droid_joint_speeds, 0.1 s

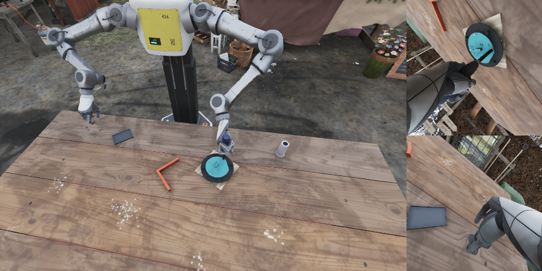R joints 25 75 -60 129 18 -58 78, 524 -333 114, 0 0 -100, 100 0 0, 18, tips 16 27 122, 17 75 123, 7 47 80, -11 43 72. L joints 57 74 -98 109 0 -59 17, 644 471 155, 47 82 -32, -64 57 51, 0, tips 25 -81 122, 25 -81 98, 5 -51 83, -12 -38 77. Torso joints 768. Base. Camera 1152 409 870, -62 -12 -78, -16 99 -2

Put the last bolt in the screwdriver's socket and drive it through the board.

[0.00, 0.00, 0.00, 0.00, 0.00, 0.00, 0.00, 0.83, 0.000, 0.000, 0.000, 0.000, 0.000, 0.000, 0.000, 0.000, 0.000, 0.000, 0.000, 0.000, -0.01, 0.01, 0.00, 0.00, -0.01, 0.01, 0.00, 1.00, 0.000, 0.000, 0.000, 0.000, 0.000, 0.000, 0.000, 0.000, 0.000, 0.000, 0.000, 0.000, 0.000, 0.000, 0.000, 0.00]
